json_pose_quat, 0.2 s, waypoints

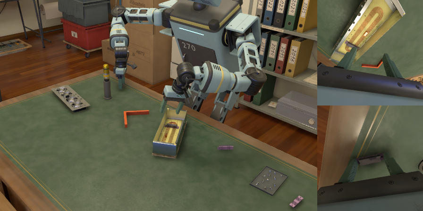R 361 -349 16, 0 0 -100, 77 64 0, 66. L 567 241 164, 6 -32 -94, 86 -46 21, 66. Base. Camera 1551 1141 918, -62 -62 -48, -71 70 2
{"right": {"position": [0.361, -0.349, 0.016], "rotation": [0.001, 0.427, 0.904, 0.001], "gripper": 0.066}, "left": {"position": [0.567, 0.241, 0.164], "rotation": [0.157, 0.853, 0.494, -0.055], "gripper": 0.066}, "base": [0.000, 0.000, 0.000]}

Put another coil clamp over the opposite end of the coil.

{"right": {"position": [0.361, -0.349, 0.017], "gripper": 0.050}, "left": {"rotation": [0.157, 0.853, 0.494, -0.056]}}
